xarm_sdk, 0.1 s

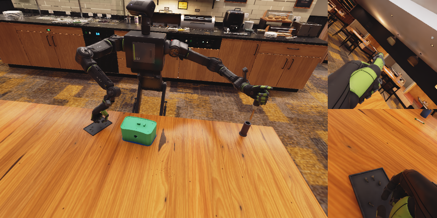R 548 -175 24, 17 9 -98, 22 -97 -5, 2, tips 17 34 106, 19 60 108, 6 43 74, -10 40 66, -21 39 60. L 510 686 298, 94 -35 3, -34 -93 -17, 0, tips 54 -100 78, 22 -53 83, 5 -48 82, -12 -48 82, -30 -57 82. Base. Camera 1303 288 748, -80 -8 -59, -13 99 5
right.set_servo_cartesian([548.5, -174.7, 24.3, -177.3, -10.9, 12.3])
right.set_gripper_position(18)
right.move_thumb(17.2, 34.3, 106.5)
right.move_index(18.6, 59.6, 107.9)
right.move_middle(6.4, 43.1, 74.3)
right.move_ring(-9.7, 40.2, 66.1)
right.move_little(-21.1, 39.0, 59.7)
left.set_servo_cartesian([510.1, 685.7, 298.4, -79.9, -80.2, -120.2])
left.set_gripper_position(0)
left.move_thumb(54.0, -99.7, 77.8)
left.move_index(22.1, -52.6, 83.2)
left.move_middle(5.0, -48.4, 82.2)
left.move_ring(-11.8, -48.2, 82.3)
left.move_little(-29.7, -56.7, 82.5)
base.move(0.0, 0.0, 0.0)

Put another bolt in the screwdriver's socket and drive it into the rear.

right.set_servo_cartesian([548.2, -174.8, 24.4, -177.3, -10.9, 12.3])
right.set_gripper_position(22)
right.move_thumb(17.2, 34.2, 106.5)
right.move_index(18.5, 59.7, 107.9)
right.move_middle(6.3, 43.2, 73.9)
right.move_ring(-9.7, 40.3, 65.9)
right.move_little(-20.9, 39.0, 59.3)
left.set_servo_cartesian([510.0, 685.8, 299.4, -81.4, -80.1, -118.8])
left.move_thumb(54.6, -100.3, 78.0)
left.move_index(22.2, -52.4, 80.9)
left.move_middle(5.0, -47.7, 79.4)
left.move_ring(-11.9, -47.8, 80.7)
left.move_little(-29.6, -56.4, 82.0)
base.move(0.0, 0.2, 0.0)
